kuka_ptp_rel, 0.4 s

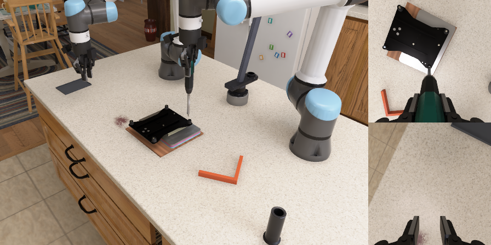R joints -10 4 112 117 90 50, 558 -371 172, 0 0 -100, -87 -50 0, 30. L joints 36 -4 103 98 90 -27, 346 44 285, -1 1 -100, -89 -45 1, 28. Camera 1036 817 761, -54 -62 -57, -76 65 1

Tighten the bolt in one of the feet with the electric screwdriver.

L: PTP_REL {A1 0.03, A2 0.01, A3 -0.14, A4 -0.12, A5 0.00, A6 0.03}
L: GRIP(0.0)
